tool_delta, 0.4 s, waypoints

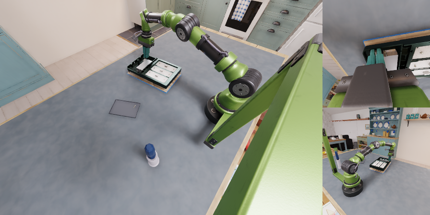R -104 474 744, -9 99 -7, 83 4 -55, 6. Camera 533, 0 84 55, 100 0 0

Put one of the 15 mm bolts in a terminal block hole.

R501500501500500500494
